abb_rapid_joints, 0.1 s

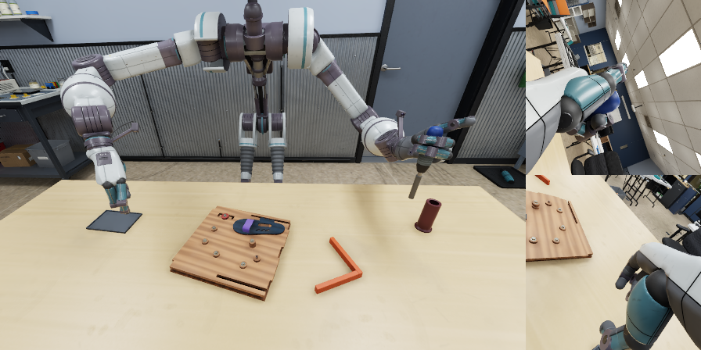R joints 91 67 -80 104 72 -44 10, 723 -332 133, 0 -1 -100, 87 50 0, 39, tips 22 17 143, 22 98 145, 9 54 93. L joints 18 42 4 110 90 11 53, 721 439 327, 70 -61 38, -65 -76 -3, 0, tips 87 -117 98, 31 -42 88, 7 -42 72. Torso joints 470. Base. Camera 1233 127 550, -85 -9 -52, -8 100 -3
T_ROB_R: MoveAbsJ [90.7,67.4,-80.3,104.2,72.3,-44.2,9.8], vmax, fine, tool0;
T_ROB_R: g_MoveTo 38.6;
T_ROB_R: Set_thumb [22.2,17.4,143.4];
T_ROB_R: Set_index [22.3,98.4,144.7];
T_ROB_R: Set_middle [8.5,54.4,93.1];
T_ROB_L: MoveAbsJ [18.2,41.9,4.4,109.7,90.4,10.7,53.0], vmax, fine, tool0;
T_ROB_L: g_MoveTo 0.0;
T_ROB_L: Set_thumb [86.6,-116.5,97.7];
T_ROB_L: Set_index [31.3,-41.8,88.2];
T_ROB_L: Set_middle [7.3,-41.7,71.9];
Set_torso [470.3];
Set_base [0.0,0.0,0.0];

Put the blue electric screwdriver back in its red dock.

T_ROB_R: g_MoveTo 38.2;
T_ROB_R: Set_thumb [22.1,17.3,143.3];
T_ROB_R: Set_index [21.6,97.9,145.3];
T_ROB_R: Set_middle [8.5,54.4,93.2];
T_ROB_L: MoveAbsJ [15.5,42.2,8.7,109.1,96.3,12.6,47.7], vmax, fine, tool0;
T_ROB_L: Set_thumb [83.8,-118.2,98.2];
T_ROB_L: Set_index [31.7,-42.2,80.7];
T_ROB_L: Set_middle [7.7,-45.5,69.9];
Set_base [-0.1,-0.1,0.0];
